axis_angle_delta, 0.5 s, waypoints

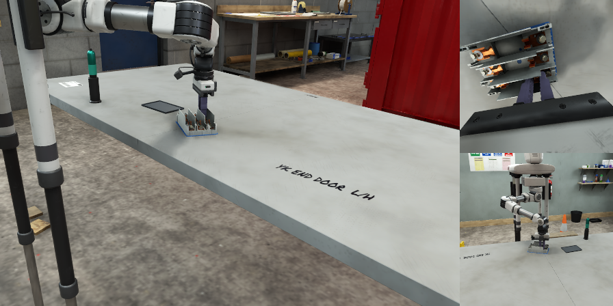R 694 -51 802, 0 2 -100, 42 91 2, 14. Base. Camera -194 -1081 1210, 65 65 -38, 72 -70 4

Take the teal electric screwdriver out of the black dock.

position: -0.6 2.0 8.5; rotation: 0.63 0.15 -0.76 0.1; gripper: 4.4
base: 0.0 0.0 0.0
